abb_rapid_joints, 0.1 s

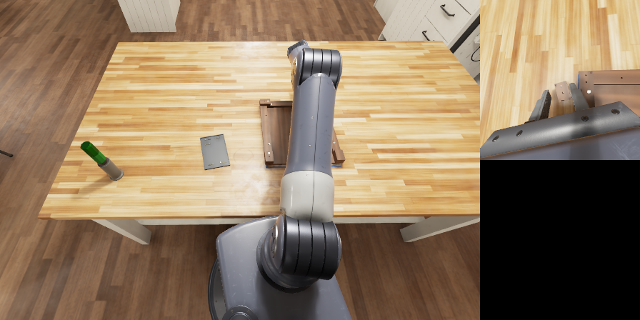R joints 20 74 37 -34 59 81, 675 -338 813, 3 -53 -85, -100 -7 0, 39. Torso joints 471. Base. Camera 8 138 1481, 50 -11 -86, -22 -98 0
MoveAbsJ [19.9,74.1,37.3,-34.4,59.3,81.2], vmax, fine, tool0;
g_MoveTo 39.3;
Set_torso [470.6];
Set_base [0.0,0.0,0.0];

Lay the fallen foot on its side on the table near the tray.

MoveAbsJ [20.3,75.9,36.1,-34.6,58.4,81.1], vmax, fine, tool0;
Set_base [0.0,0.1,0.0];
